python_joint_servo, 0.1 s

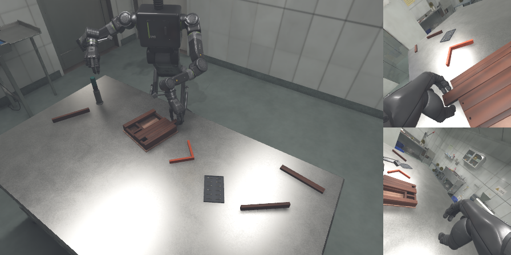R joints 37 61 -14 123 55 -73 28, 489 -297 275, 30 7 -95, 93 20 31, 36, tips 15 21 124, 24 73 126, 6 73 125, -10 40 66, -21 39 59. L joints 56 13 -49 65 10 -88 83, 639 170 46, 6 -7 -100, -68 -74 1, 35, tips 15 -22 124, 24 -72 125, 6 -72 125, -10 -40 66, -21 -39 60. Torso joints 278. Base. Camera 1776 348 1059, -73 -5 -68, -8 100 1
right.servo_j([0.646, 1.064, -0.248, 2.155, 0.953, -1.270, 0.481])
right.gripper.move(0.036)
right.move_thumb(0.015, 0.021, 0.124)
right.move_index(0.024, 0.073, 0.126)
right.move_middle(0.006, 0.073, 0.125)
right.move_ring(-0.010, 0.040, 0.066)
right.move_little(-0.021, 0.039, 0.059)
left.servo_j([0.979, 0.230, -0.862, 1.141, 0.166, -1.533, 1.449])
left.gripper.move(0.035)
left.move_thumb(0.015, -0.022, 0.124)
left.move_index(0.024, -0.072, 0.125)
left.move_middle(0.006, -0.072, 0.125)
left.move_ring(-0.010, -0.040, 0.066)
left.move_little(-0.021, -0.039, 0.060)
torso.move(0.278)
base.move(0.000, 0.000, 0.000)

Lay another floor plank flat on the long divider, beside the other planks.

right.move_index(0.023, 0.073, 0.126)
right.move_ring(-0.010, 0.041, 0.066)
left.servo_j([0.962, 0.254, -0.857, 1.186, 0.168, -1.547, 1.450])
left.move_thumb(0.015, -0.021, 0.124)
left.move_little(-0.021, -0.039, 0.059)
